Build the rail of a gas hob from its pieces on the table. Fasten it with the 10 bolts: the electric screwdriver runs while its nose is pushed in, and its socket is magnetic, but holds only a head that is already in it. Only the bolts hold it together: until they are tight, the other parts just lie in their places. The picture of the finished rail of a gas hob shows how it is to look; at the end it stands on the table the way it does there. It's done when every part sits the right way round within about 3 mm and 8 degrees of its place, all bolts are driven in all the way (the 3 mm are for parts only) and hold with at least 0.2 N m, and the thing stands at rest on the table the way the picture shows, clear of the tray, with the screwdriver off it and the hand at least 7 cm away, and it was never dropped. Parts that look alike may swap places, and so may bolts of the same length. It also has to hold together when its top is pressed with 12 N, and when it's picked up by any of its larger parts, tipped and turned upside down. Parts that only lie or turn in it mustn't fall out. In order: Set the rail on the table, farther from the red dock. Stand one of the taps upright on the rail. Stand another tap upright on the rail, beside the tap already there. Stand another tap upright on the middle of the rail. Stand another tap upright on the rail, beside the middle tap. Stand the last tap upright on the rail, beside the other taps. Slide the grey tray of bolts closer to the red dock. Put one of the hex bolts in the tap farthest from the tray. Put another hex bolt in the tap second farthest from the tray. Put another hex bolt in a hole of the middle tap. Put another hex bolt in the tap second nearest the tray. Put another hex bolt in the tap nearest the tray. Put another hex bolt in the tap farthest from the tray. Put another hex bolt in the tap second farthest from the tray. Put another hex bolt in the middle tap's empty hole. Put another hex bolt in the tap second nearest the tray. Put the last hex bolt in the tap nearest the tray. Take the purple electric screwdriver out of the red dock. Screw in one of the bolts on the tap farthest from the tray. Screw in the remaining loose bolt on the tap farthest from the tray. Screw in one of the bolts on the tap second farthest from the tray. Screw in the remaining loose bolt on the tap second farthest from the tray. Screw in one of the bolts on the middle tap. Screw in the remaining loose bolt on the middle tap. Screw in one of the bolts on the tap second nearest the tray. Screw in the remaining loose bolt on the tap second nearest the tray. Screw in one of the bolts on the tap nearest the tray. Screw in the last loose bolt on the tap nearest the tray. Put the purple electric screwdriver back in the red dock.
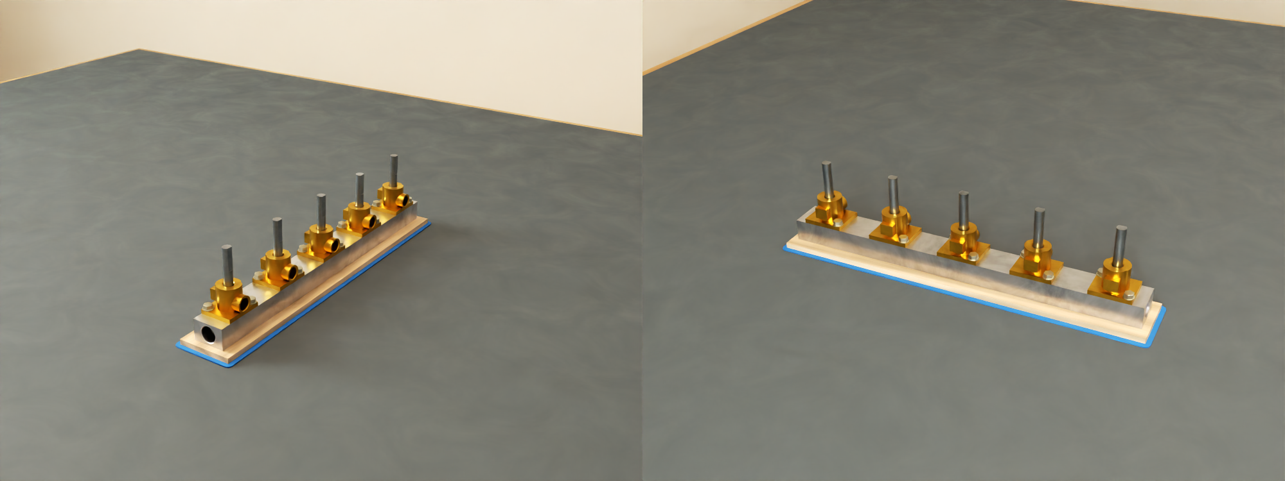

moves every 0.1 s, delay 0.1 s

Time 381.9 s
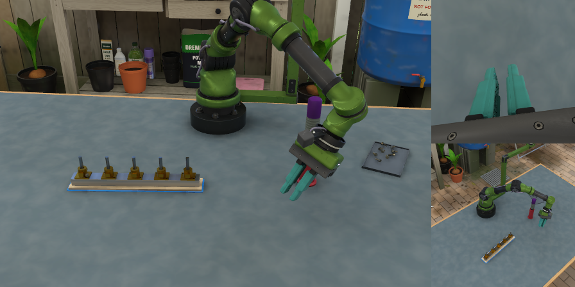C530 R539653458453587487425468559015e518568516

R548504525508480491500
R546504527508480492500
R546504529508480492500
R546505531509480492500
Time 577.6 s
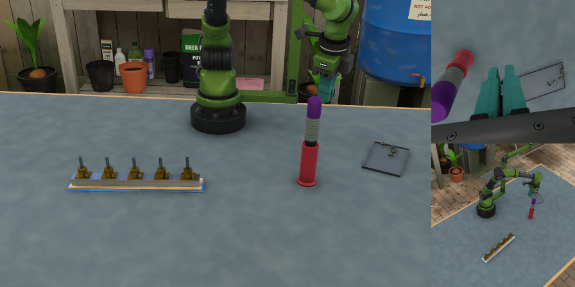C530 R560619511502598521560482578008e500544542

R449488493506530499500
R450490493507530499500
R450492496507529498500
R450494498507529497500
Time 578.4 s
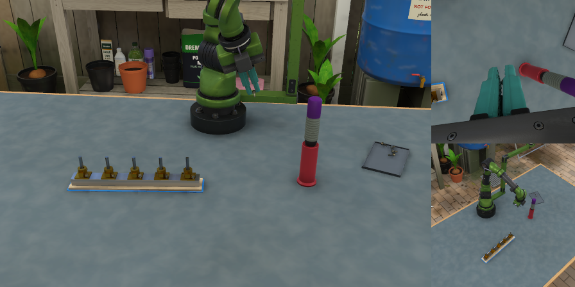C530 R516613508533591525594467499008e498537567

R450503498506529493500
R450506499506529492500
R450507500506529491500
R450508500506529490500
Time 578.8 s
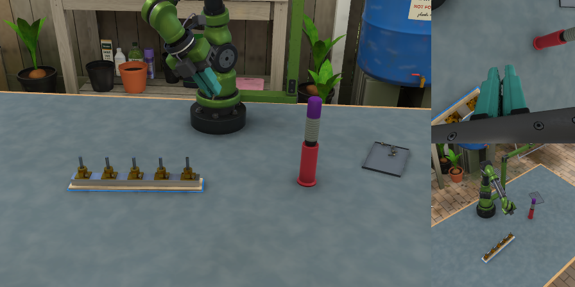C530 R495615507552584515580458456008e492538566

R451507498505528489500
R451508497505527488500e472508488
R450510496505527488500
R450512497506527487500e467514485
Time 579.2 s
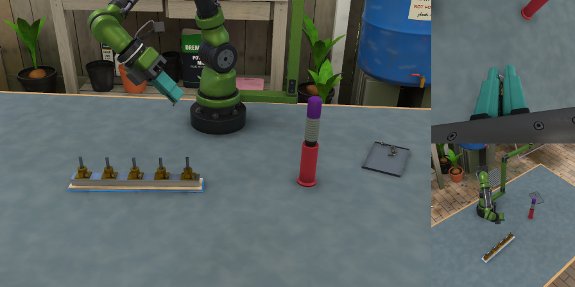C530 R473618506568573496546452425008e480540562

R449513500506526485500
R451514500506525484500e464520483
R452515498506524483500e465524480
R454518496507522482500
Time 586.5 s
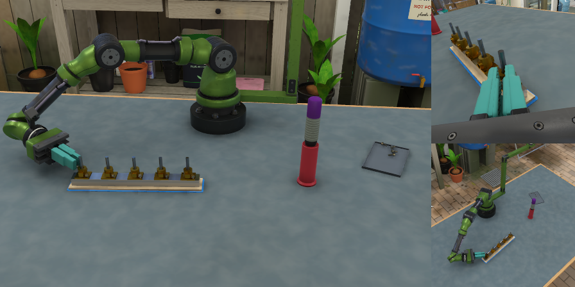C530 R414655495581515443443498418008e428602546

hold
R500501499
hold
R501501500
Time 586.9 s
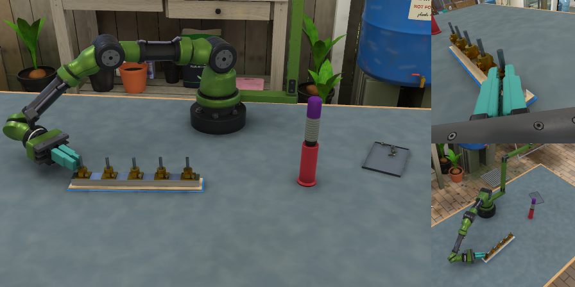C530 R414656495581515443443498418008e428602546

hold
R500501501
hold
R499501500
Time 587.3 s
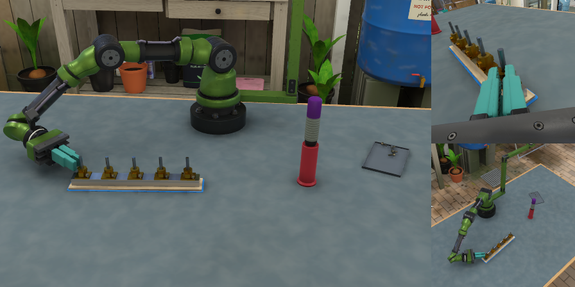C530 R414656495581515443443498418008e428602546

R499502500
hold
hold
hold
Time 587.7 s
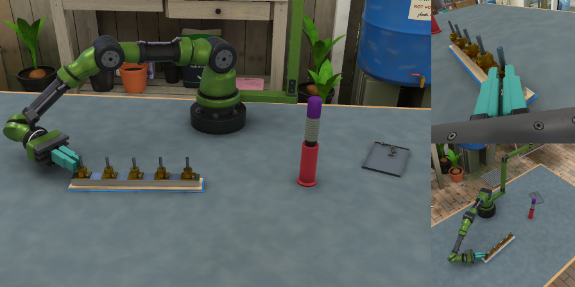C530 R414656495581515443443498418008e428603546

hold
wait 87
R500500500500500500514
R500500500500500500504
hold
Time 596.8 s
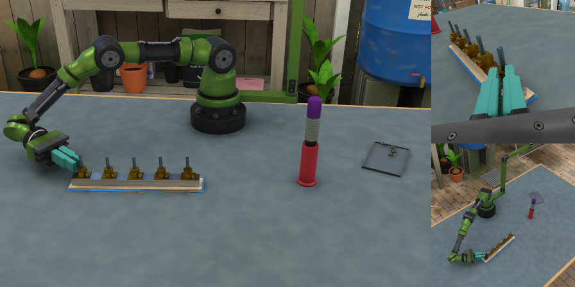C530 R414656495581515443443498418008e428603546

R499498501
R499495503
R500490505500500501500
R502487506499500502503
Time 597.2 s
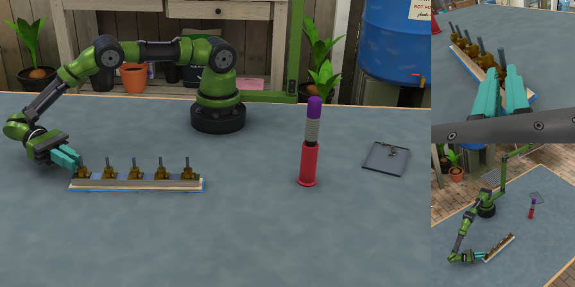C530 R413655495581515443443498418012e428602546

R508482510497499505500
R515478514495498508500e511462502
R524476516494496511500e519454496
R533477517493494514500
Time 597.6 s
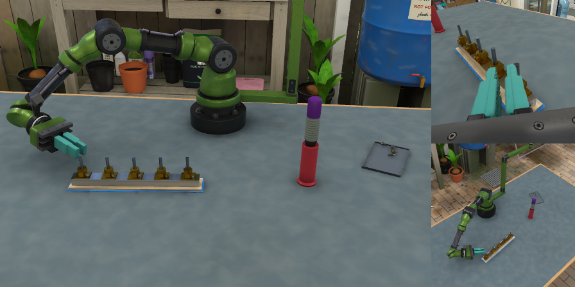C530 R417648500580518443444490418013e431590547

R541478516492491516500
R545479514492489516500
R549479512493487515500e539455499
R551480509494486514500
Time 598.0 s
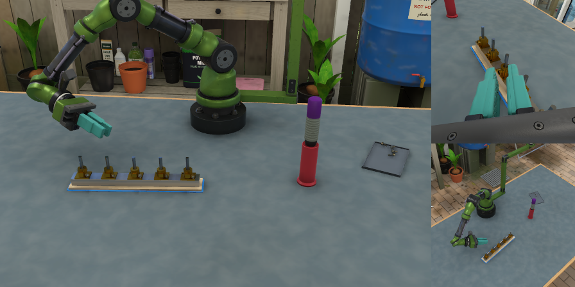C530 R433639506581531449458470415015e443569547

R552482509495484513500
R552484510496483513500
R551486510497482512500
R550489509498481511500
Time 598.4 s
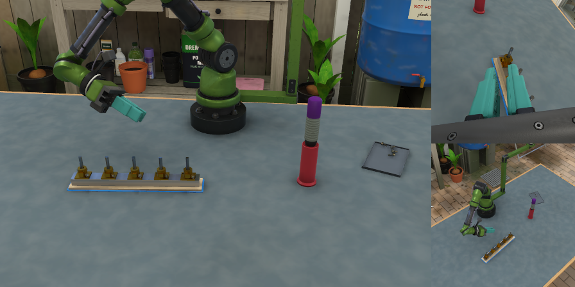C530 R455631510582544464484457411015e461552549

R552491508499480510500
R554492507499479510500
R554493508500478510500
R553494509500478509500
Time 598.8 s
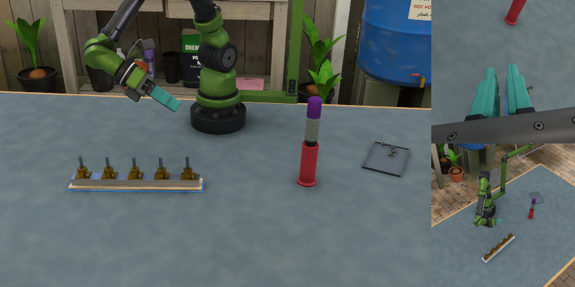C530 R477627514581556486516455412015e479542555

R553494508500478509500
R553493507501478509500
R551493507500478509500
R549494507499478509500
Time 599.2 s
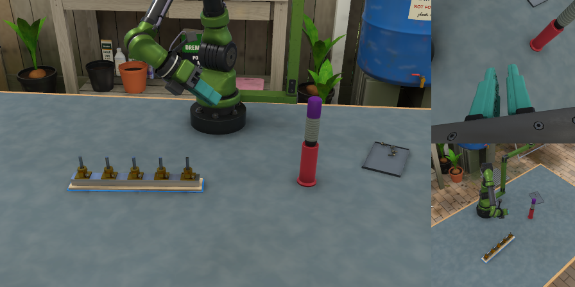C530 R500624518573568512550460423015e492538563

R549496507498478509500
R551499506498478508500
R551501506496478508500
R550502506495479507500
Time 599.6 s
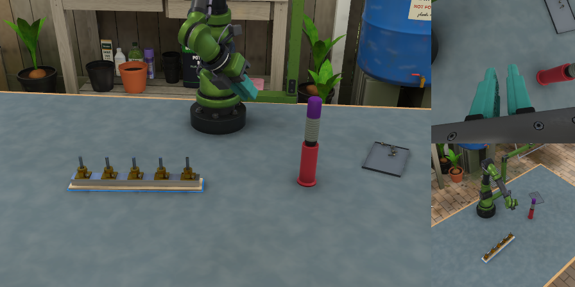C530 R522622521555577532578468446015e498537568

R551503504493479506500
R552505503493479505500
R552507504492480503500
R550508505491480502500
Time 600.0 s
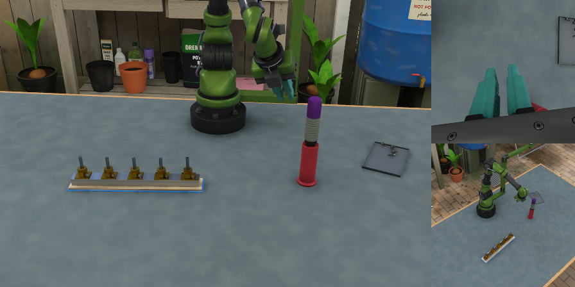C530 R544624523534585539593473477015e501538564

R549509504490480501500
R549510503490479501500
R550513505490479500500
R550516507489480499500
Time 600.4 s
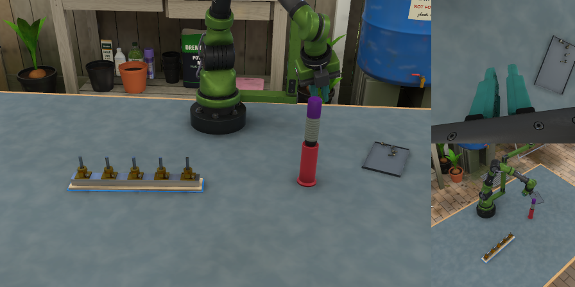C530 R566628525520591536596475510015e507540555

R549519509489480498500
R548522511489479498500
R545527512489479498500
R542530512489480498500
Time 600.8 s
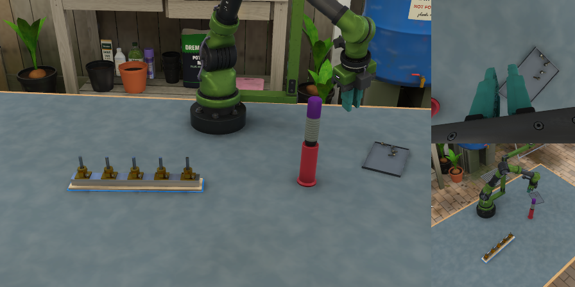C530 R587635529511596525588479543015e518545546

R539533511490481498500
R535534511491482499500
R529535510492484499500
R523534509494488499500e526521493
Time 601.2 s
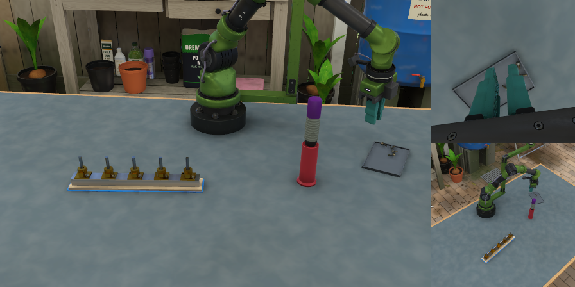C530 R604649535507599514571485569015e533554541

R514528507496493499500
R507521506498496499500
R503512503
hold
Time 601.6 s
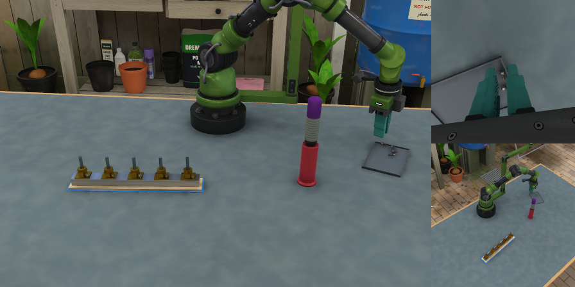C530 R611661539507599508561489578015e542561540

hold
hold
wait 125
R500501500499500501500
R499503499497500503500
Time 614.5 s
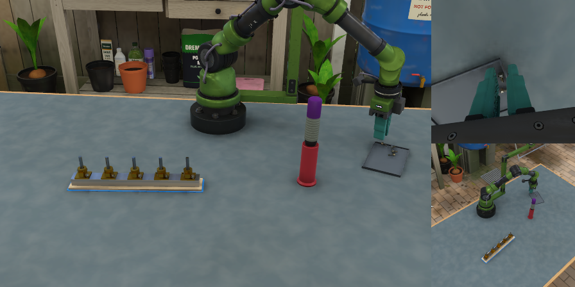C530 R611662539507599508561489578015e543561539

R499506499495499504500e507504502
R499509498494499504500
R499510498495500503500e508507500
R500509499
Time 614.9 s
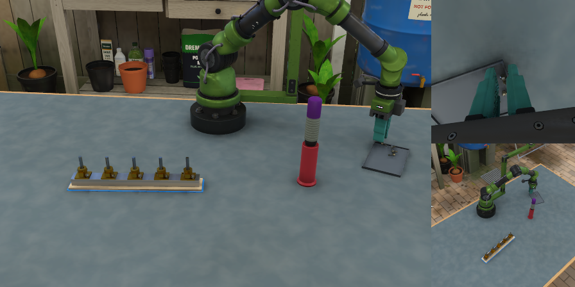C530 R611664539502600502561497579015e545563541

R500505500
hold
hold
R500500500500500501485
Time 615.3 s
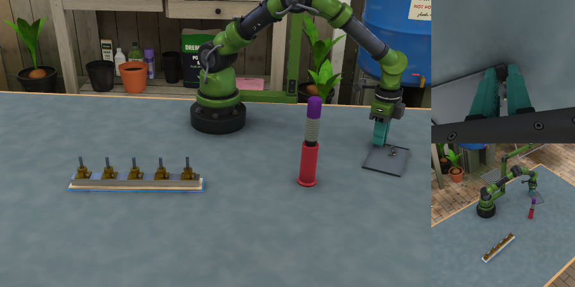C530 R611667538501600500561500579015e547564540

hold
R500500500500500500500
hold
hold
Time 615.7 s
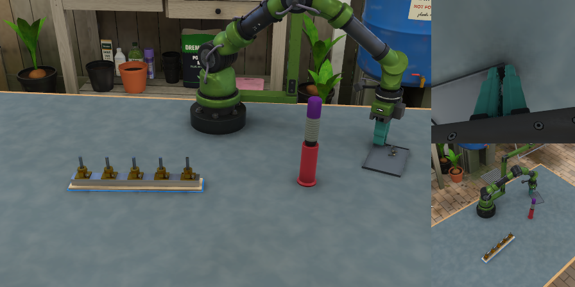C530 R611667538500600500561500579008e547565540

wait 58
R500499500e498501495
R499497500
R498492499501501500500
R497485498501502500500
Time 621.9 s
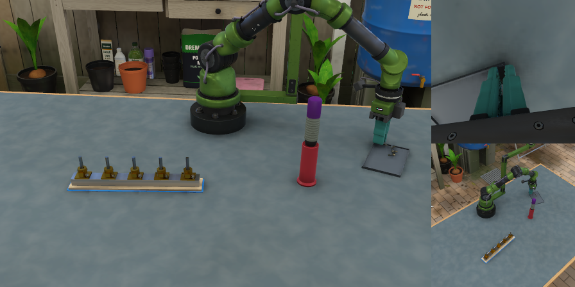C530 R610666538500600500561500579008e546565539

R494478495502506499500
R489472492504510499500
R483468489507515499500
R476465488509519499500
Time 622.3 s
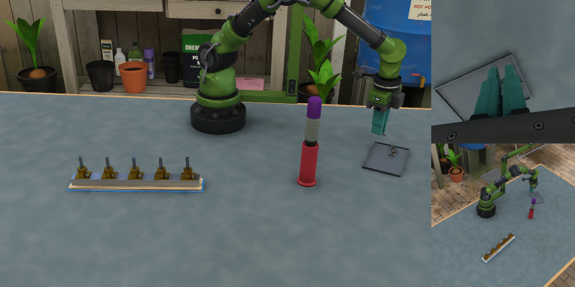C530 R607655536502600505570496572008e540560539

R468465489510522499500e461478500
R463467490510523499500
R459472491510524499500
R457476491511524500500
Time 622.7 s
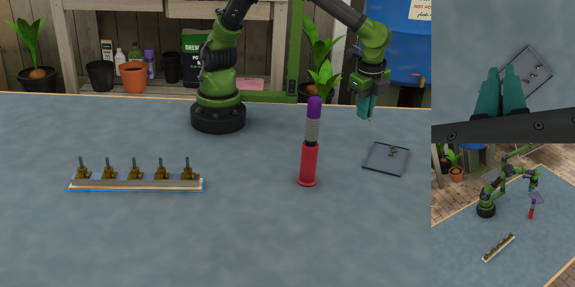C530 R593641531508598517589485544008e524550540

R455480491512524500500
R453483491512524499500
R451485491511524499500
R450487490511523499500
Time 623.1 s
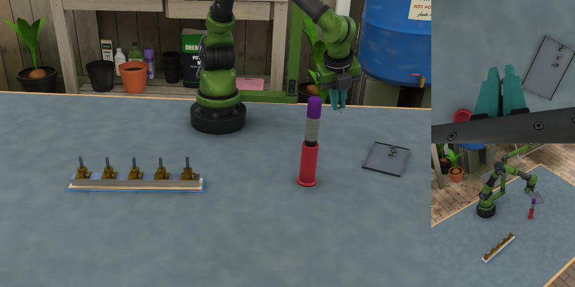C530 R573632527518594529598479507008e509542549

R449490491511523498500
R449493493511523497500
R449495494510523496500
R448497494509524495500
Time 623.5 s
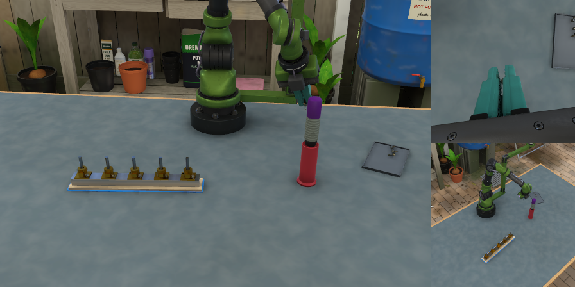C530 R551628524533588534592477469008e501538562

R449498494508524494500
R451498494508523493500
R451498493507523492500
R450500492505524492500
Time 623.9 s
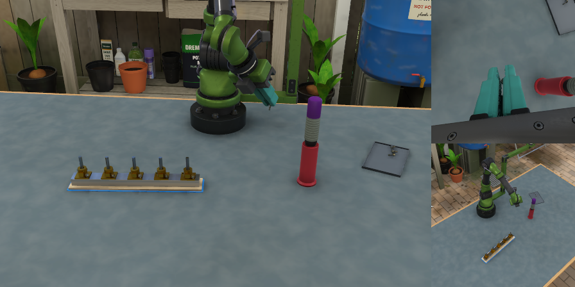C530 R530627521554579529573474436008e499537568

R449501492504524492500
R448502493503523491500
R449503493501523491500
R452505493500523491500
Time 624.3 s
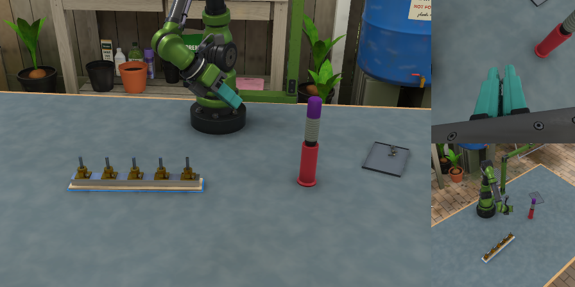C530 R508627518571569510542469414008e494537566

R453506492500522491500
R453506492500522490500
R452507492500522490500
R450507493500522490500
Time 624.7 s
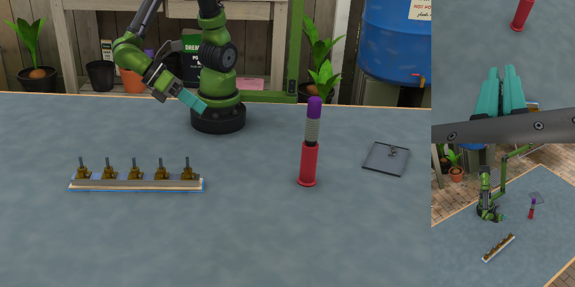C530 R487629514580558484506466406008e484540561

R448508493500521490500
R447511492501521489500e458519491
R448513490502520488500
R450513487503518487500
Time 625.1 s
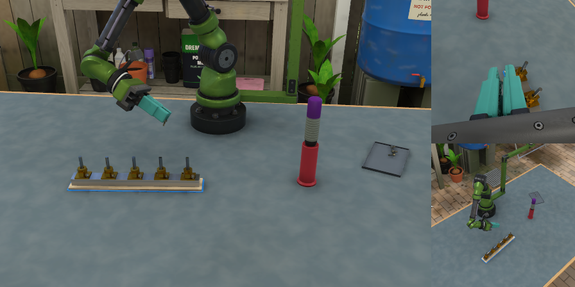C530 R465633511579545459471469410008e467546555

R451515486504517486500e462531484
R452518486505516484500e465537479
R456521485505513484500
R460522484505511486500
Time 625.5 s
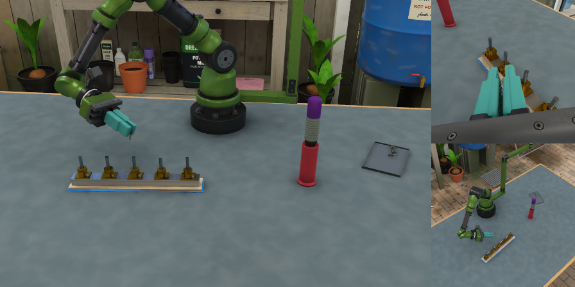C530 R443640505576531443445484418008e450560549

R467520483504508488500e478538484
R475519484504505491500
R485517486503503494500
R491515488
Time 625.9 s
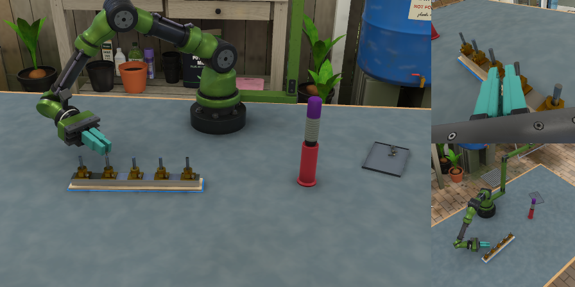C530 R430649499574522437435499424008e439577543

R497512490
R500509492
R501506494
R502505496
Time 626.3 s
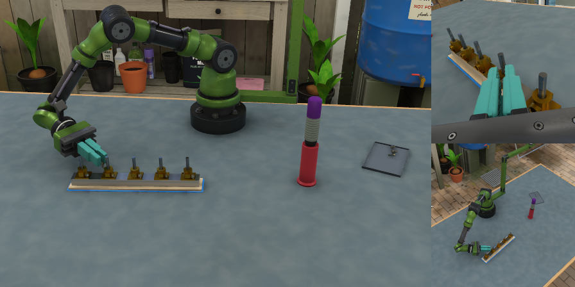C530 R429654495574521436435500424008e437583540

hold
hold
hold
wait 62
R500502500
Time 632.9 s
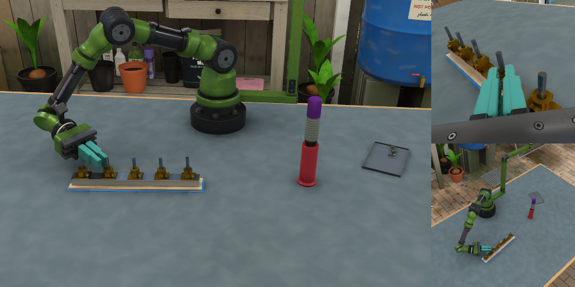C530 R429655494574522436435500424008e437583540

R500503500
hold
R501502500
hold
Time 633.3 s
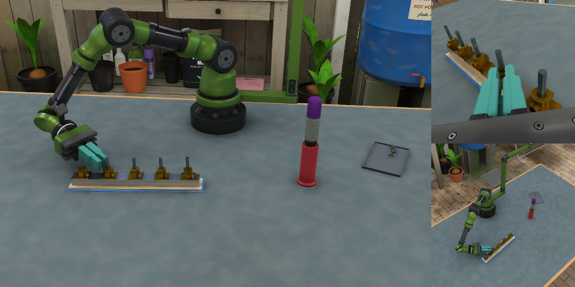C530 R429655494574522436435500424008e437584540

R501501500
R501501500
hold
hold
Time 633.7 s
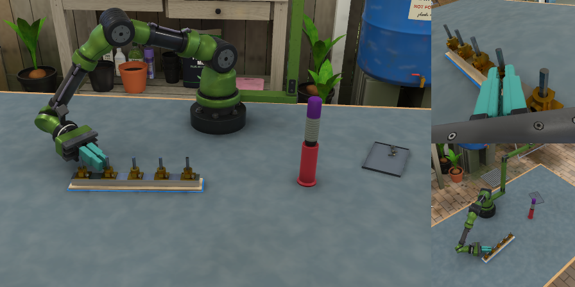C530 R430656494574522436435500424008e437584539

hold
hold
R500501500
hold
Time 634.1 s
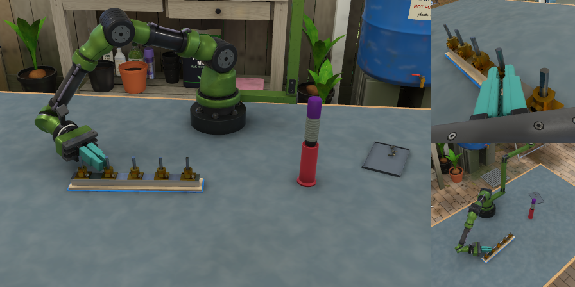C530 R430656494574522436435500424008e437584539

R500501500
hold
hold
hold
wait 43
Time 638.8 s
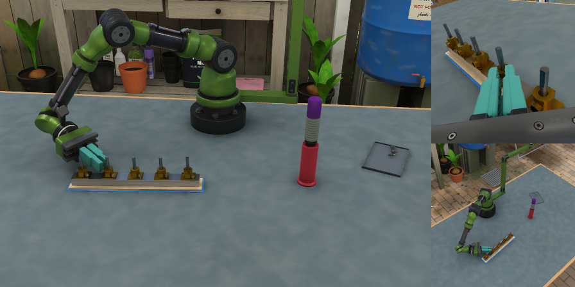C530 R430656494574522436435500424008e437585539

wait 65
R500500500500500500515
R500500500500500500504
hold
R500499501
R499496502
R497492504
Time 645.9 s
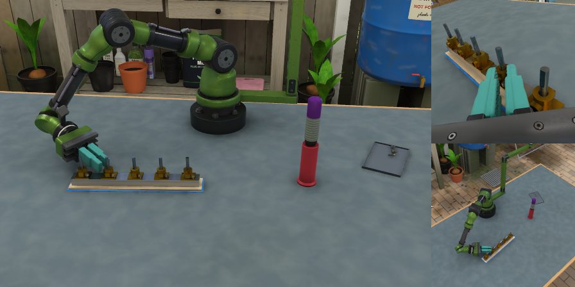C530 R430656495574522436435500424012e437584539

R495487506
R495482508
R496477509500499500503
R503476507500497502500
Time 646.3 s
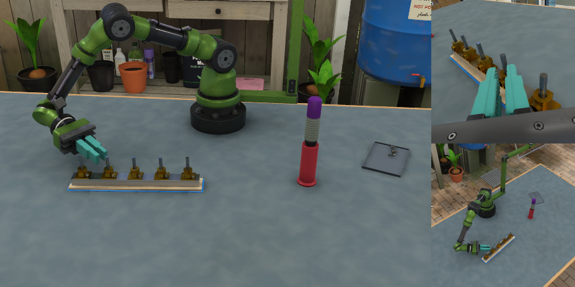C530 R428651497574522436435500424012e437581542

R513478503499494504500
R525482496498491507500
R535486491498488510496
R544489487497484512500e531476485
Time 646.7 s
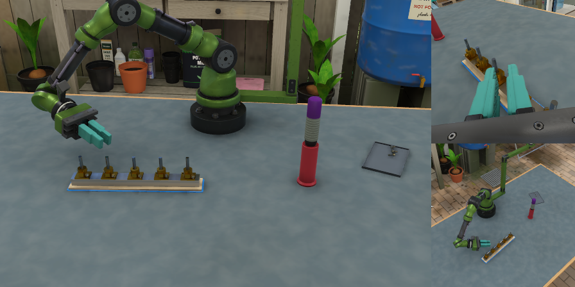C530 R433642498577526442441495420015e443572543

R549491485496482512500
R550493485496481512506
R550494485495480513500
R550495486495480512500
